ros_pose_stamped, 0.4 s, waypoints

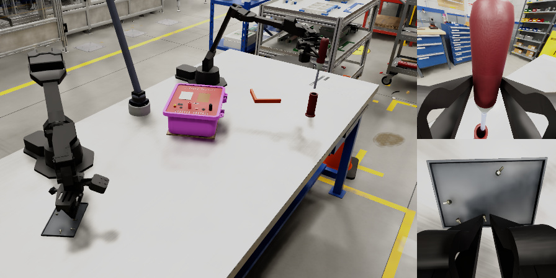R 338 -656 25, -1 1 -100, -56 83 1, 9. L 657 458 288, 72 -64 -27, -66 -75 3, 35. Camera 1162 -1195 852, -47 72 -52, 83 56 3
right_pose: {position: {x: 0.3383, y: -0.6562, z: 0.0247}, orientation: {x: 0.294, y: -0.956, z: -0.004, w: 0.003}}
right_gripper: {position: 0.0095}
left_pose: {position: {x: 0.6566, y: 0.4583, z: 0.2877}, orientation: {x: 0.749, y: -0.271, z: 0.560, w: 0.226}}
left_gripper: {position: 0.0349}

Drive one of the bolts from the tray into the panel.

right_pose: {position: {x: 0.3383, y: -0.6562, z: 0.0248}, orientation: {x: 0.294, y: -0.956, z: -0.003, w: 0.002}}
right_gripper: {position: 0.0097}
left_pose: {position: {x: 0.6565, y: 0.4583, z: 0.2900}, orientation: {x: 0.748, y: -0.272, z: 0.561, w: 0.226}}
left_gripper: {position: 0.0249}
